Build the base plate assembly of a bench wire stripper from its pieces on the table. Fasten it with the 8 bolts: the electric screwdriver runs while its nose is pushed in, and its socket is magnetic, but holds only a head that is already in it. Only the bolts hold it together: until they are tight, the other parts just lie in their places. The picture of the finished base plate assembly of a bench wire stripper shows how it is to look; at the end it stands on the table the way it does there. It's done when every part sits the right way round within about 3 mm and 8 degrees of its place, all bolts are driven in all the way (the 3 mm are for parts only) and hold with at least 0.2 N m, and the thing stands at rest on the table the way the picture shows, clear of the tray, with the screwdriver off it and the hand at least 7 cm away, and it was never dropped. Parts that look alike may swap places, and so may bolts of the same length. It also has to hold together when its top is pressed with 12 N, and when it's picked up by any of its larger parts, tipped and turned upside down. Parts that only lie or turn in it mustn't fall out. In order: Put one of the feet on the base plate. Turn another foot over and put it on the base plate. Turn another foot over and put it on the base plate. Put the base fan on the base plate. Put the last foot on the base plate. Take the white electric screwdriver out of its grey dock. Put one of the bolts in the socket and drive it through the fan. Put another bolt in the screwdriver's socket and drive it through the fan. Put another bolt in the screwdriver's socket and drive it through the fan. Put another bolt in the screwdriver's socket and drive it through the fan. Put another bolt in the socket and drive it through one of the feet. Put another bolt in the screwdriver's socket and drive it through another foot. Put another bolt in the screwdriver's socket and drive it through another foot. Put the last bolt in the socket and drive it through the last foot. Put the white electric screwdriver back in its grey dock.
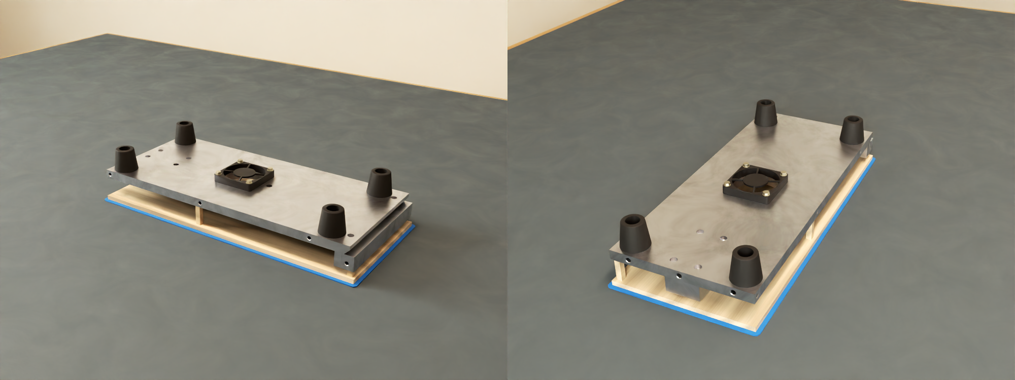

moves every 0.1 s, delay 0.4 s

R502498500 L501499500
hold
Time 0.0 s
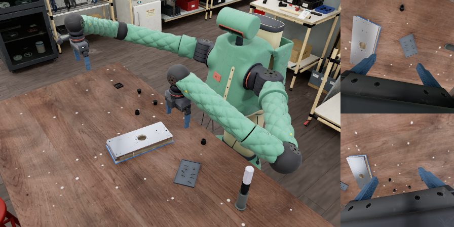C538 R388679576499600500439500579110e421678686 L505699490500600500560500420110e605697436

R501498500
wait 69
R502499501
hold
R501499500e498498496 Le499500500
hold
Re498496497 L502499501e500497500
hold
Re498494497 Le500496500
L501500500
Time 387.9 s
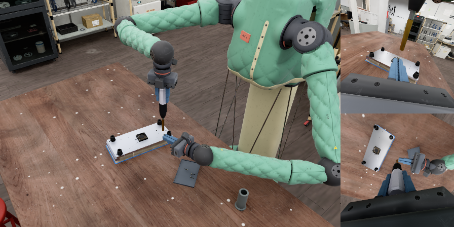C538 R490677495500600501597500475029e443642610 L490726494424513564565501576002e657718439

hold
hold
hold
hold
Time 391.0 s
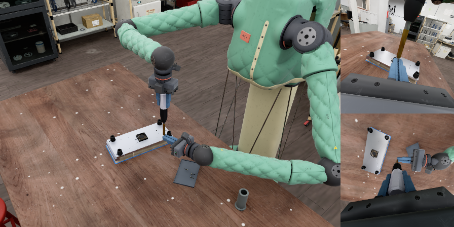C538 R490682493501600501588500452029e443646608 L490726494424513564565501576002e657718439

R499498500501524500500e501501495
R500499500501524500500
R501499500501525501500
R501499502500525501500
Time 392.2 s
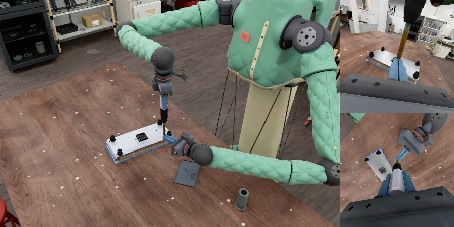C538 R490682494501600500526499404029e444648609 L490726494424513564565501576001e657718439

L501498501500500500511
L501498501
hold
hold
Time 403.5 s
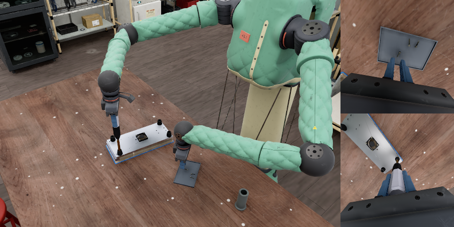C538 R436708495501600499508499400029e443656622 L512759479500600500471500404015e619677417

hold
hold
hold
hold
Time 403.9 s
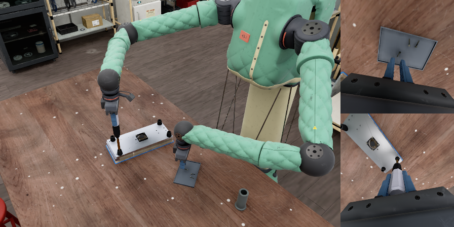C538 R436706495501600499508499400029e443655622 L512759479500600500471500404015e619677417

hold
hold
hold
hold
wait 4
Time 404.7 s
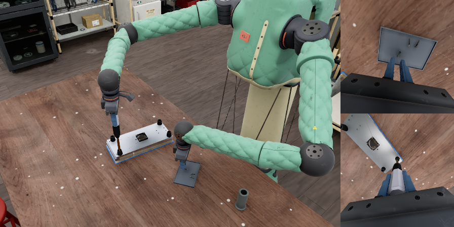C538 R436706495501600499508499400029e443656622 L512759479500600500471500404015e619677417

R501498501
R501499501
R502501501
R502502500
R501502500
hold
R500500501
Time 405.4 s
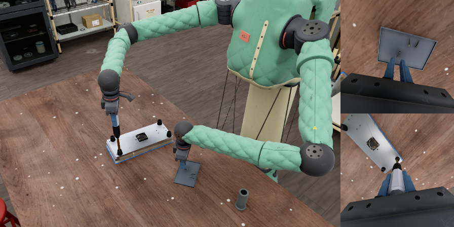C538 R436707495501600499508499400029e443656622 L512759479500600500471500404015e619677417

hold
hold
hold
hold
hold
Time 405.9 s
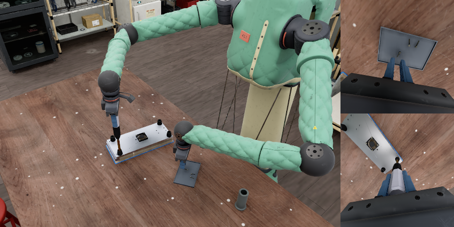C538 R437708495501600499508499400029e443656622 L512759479500600500471500404015e619677417

hold
R501498500
R502497500
R502495500
R501494501500500500500
R501493501
hold
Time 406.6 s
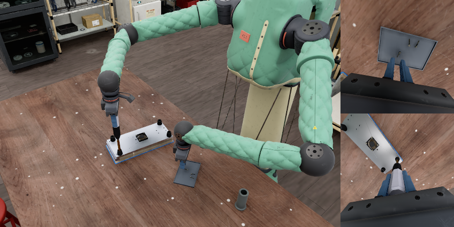C538 R437708495501600500508500400029e443656622 L512759479500600500471500404015e619677417

hold
hold
hold
hold
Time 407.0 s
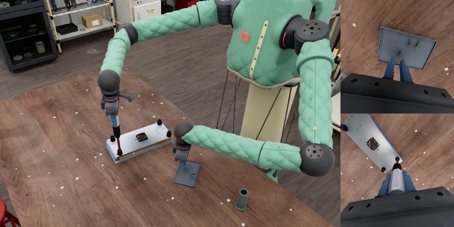C538 R437707495501600500507500400029e443656622 L512759479500600500471500404015e619677417

hold
hold
hold
hold
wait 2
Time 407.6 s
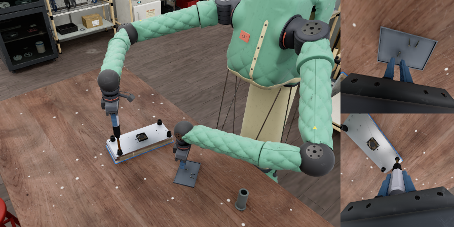C538 R437707495501600500508500400029e443656622 L512759479500600500471500404015e619677417

hold
hold
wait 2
R500498501
R500499501
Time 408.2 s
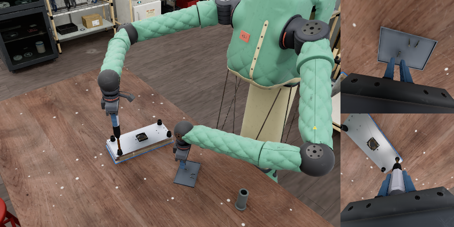C538 R437707495501600500508500400029e443656622 L512759479500600500471500404015e619677417

R500501501
R501502500
hold
R501499500
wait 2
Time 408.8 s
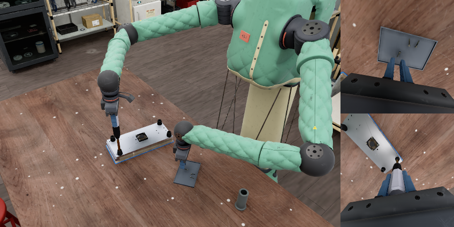C538 R436708495501600500507500400029e443656622 L512759479500600500471500404015e619677417

hold
hold
hold
hold
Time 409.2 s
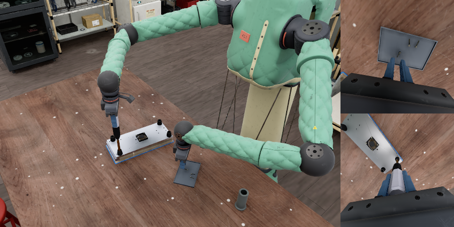C538 R436708495501600500507500400029e443656621 L512759479500600500471500404015e619677417

hold
R501498501
R501496501
R501494501
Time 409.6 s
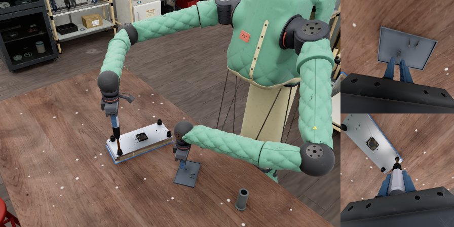C538 R436708495501600500507500400029e443656621 L512759479500600500471500404015e619677417

R501493500
R501494500
R501495501
hold
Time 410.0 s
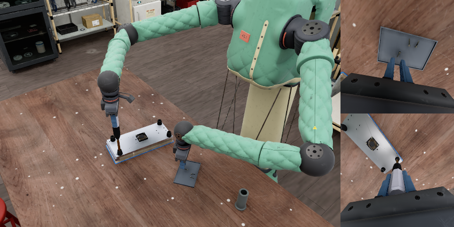C538 R436708495502600500508500400029e443656622 L512759479500600500471500404015e619677417

hold
hold
hold
hold
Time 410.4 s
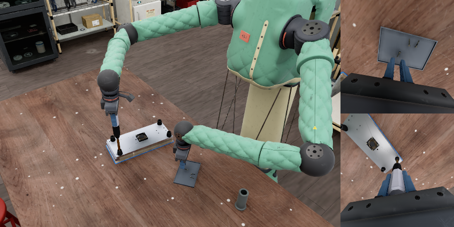C538 R436706495501600500508500400029e443656622 L512759479500600500471500404015e619677417

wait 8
R501498501
R501500501
R501501501
R502502501
R502501500
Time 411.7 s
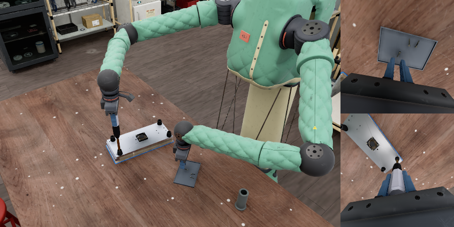C538 R436706495501600500508500400029e443656622 L512759479500600500471500404015e619677417

R501500500
hold
R501498501
hold
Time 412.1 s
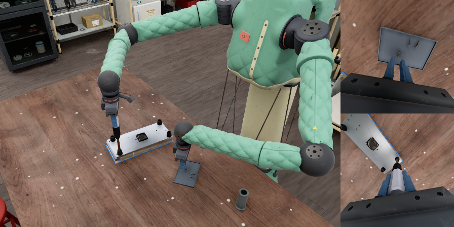C538 R437708495501600500507500400029e443656622 L512759479500600500471500404015e619677417

hold
hold
hold
hold
hold
